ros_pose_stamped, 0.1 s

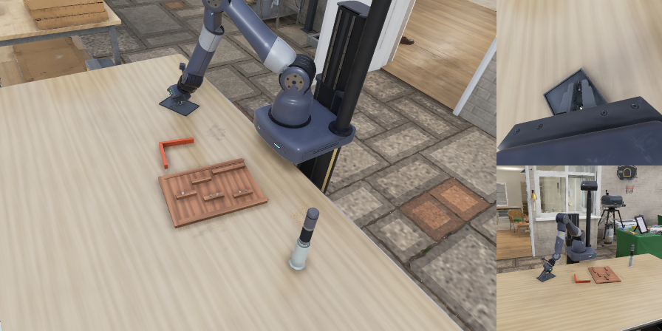R 330 -453 779, 7 -66 -75, -99 -11 0, 13. Base. Camera 844 817 1641, -44 -59 -68, -84 54 8
pose: {position: {x: 0.3296, y: -0.4534, z: 0.7786}, orientation: {x: 0.696, y: -0.625, z: 0.263, w: 0.237}}
gripper: {position: 0.0129}
base: {forward: 0.0000, left: 0.0000, turn_left: 0.000}

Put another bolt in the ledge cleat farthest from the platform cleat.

pose: {position: {x: 0.3299, y: -0.4537, z: 0.7771}, orientation: {x: 0.696, y: -0.624, z: 0.265, w: 0.238}}
base: {forward: 0.0001, left: -0.0001, turn_left: 0.000}
